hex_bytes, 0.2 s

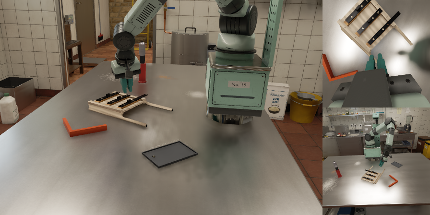R -122 339 1066, -2 92 39, 91 -14 38, 11. Camera 469, 1 36 93, 100 -3 0

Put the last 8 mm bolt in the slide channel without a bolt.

6E87EA7737DA8E34829D9
